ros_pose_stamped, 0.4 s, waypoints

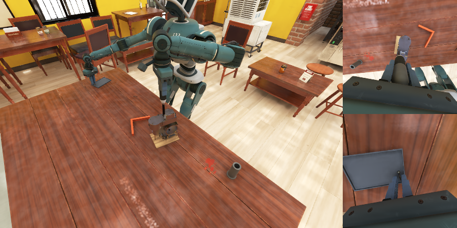R 544 -530 29, 12 2 -99, 91 39 12, 12. L 459 337 367, 2 0 -100, -34 -94 0, 30. Base. Camera 802 780 766, -48 -53 -70, -75 66 1
right_pose: {position: {x: 0.5436, y: -0.5301, z: 0.0288}, orientation: {x: 0.551, y: 0.833, z: 0.041, w: 0.043}}
right_gripper: {position: 0.0118}
left_pose: {position: {x: 0.4587, y: 0.3374, z: 0.3670}, orientation: {x: 0.985, y: -0.171, z: 0.009, w: 0.000}}
left_gripper: {position: 0.0302}
base: {forward: 0.0000, left: 0.0000, turn_left: 0.000}

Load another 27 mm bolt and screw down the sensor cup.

right_pose: {position: {x: 0.5448, y: -0.5305, z: 0.0147}, orientation: {x: 0.551, y: 0.833, z: 0.044, w: 0.040}}
left_pose: {position: {x: 0.4585, y: 0.3372, z: 0.3684}, orientation: {x: 0.985, y: -0.171, z: 0.010, w: 0.000}}
left_gripper: {position: 0.0004}
base: {forward: 0.0000, left: -0.0002, turn_left: 0.000}
